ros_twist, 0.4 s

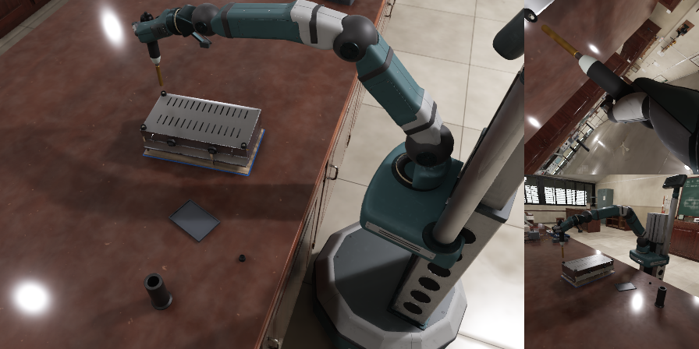R 859 135 305, 88 -43 -19, 40 90 -16, 0, tips 36 65 102, 20 36 72, 5 35 70. Base. Camera 13 847 944, 34 -53 -78, -84 -53 -1

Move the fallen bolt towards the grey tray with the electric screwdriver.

twist: {linear: {x: 0.000, y: 0.000, z: 0.000}, angular: {x: 0.00, y: 0.00, z: 0.00}}
gripper: {position: 0.000}
thumb: {thumb_x: 0.000, thumb_y: 0.000, thumb_z: 0.000}
index: {index_x: 0.000, index_y: 0.000, index_z: 0.000}
middle: {middle_x: 0.000, middle_y: 0.000, middle_z: 0.000}
cmd_vel: {linear: {x: 0.000, y: 0.000}, angular: {z: 0.000}}
